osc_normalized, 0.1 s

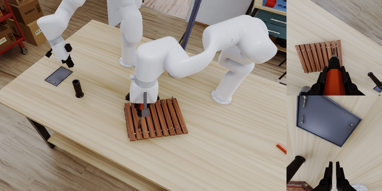R 343 -584 92, -3 29 -96, -91 -40 -9, 8. L 541 -17 276, -1 -2 -100, 48 -87 1, 30. Camera 958 134 887, -59 -21 -78, -42 90 8

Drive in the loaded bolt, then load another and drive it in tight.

[0.008, -0.104, 0.004, -0.101, 0.073, -0.208, 0.83, 0.003, 0.001, -0.007, 0.000, 0.000, 0.000, 1.00]
